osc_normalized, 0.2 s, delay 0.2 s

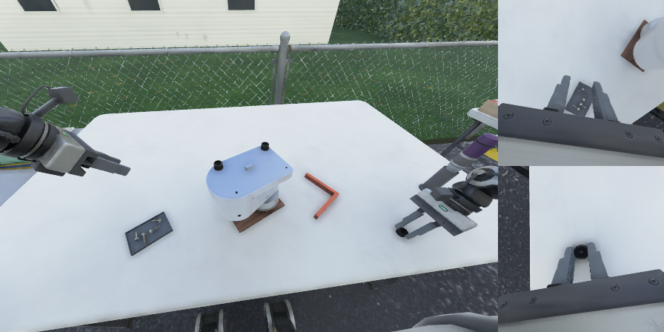R 274 -483 20, -9 49 -87, 98 18 0, 21. L 422 257 223, 37 -33 -87, -67 -74 -1, 34. Base. Head -7 45. Camera 121 -10 491, 70 -8 -71, -12 -99 0

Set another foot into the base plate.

[0.015, 0.047, 0.173, 0.000, 0.005, -0.026, 0.99, 0.000, 0.000, 0.000, 0.000, 0.000, 0.000, 0.38, 0.000, 0.000, 0.000, 0.000, 0.000]
